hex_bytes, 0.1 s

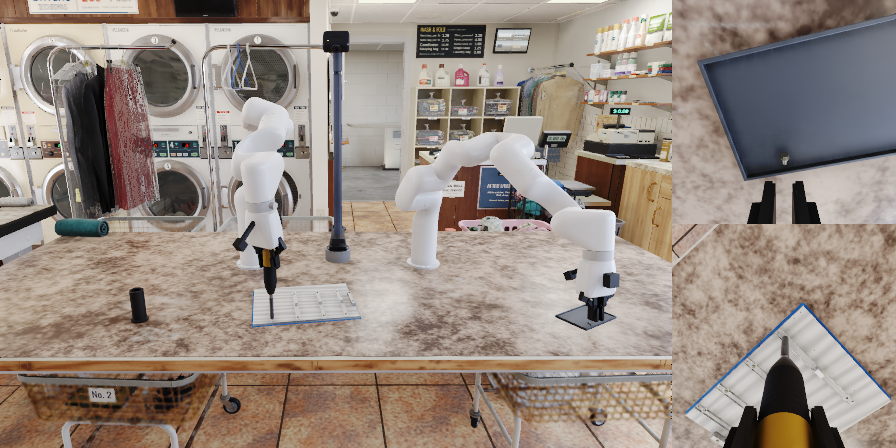R -187 434 1184, 8 99 9, -82 1 57, 36. L 720 575 1147, 4 99 -13, 95 0 30, 11. Camera 627, 0 27 96, 100 0 0

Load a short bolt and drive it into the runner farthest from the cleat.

80280080D800800800FCE800800800800800800E05
